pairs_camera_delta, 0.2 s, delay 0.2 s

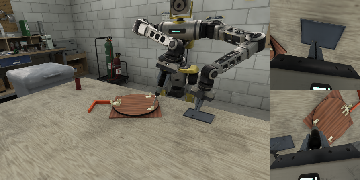R 148 -43 889, -27 89 36, -84 -40 37, 31. L 339 101 869, -13 90 41, 73 37 -58, 2. Base. Camera 481, -4 -93 -37

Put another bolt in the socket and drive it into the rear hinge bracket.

R: position x=+2 y=+0 z=-2 grip=-10 | L: position x=-7 y=-14 z=+16 rotation rx=+9.0 ry=-27.4 rz=+2.7 grip=-2 | base forward=+0 left=+0 turn_left=+0.0
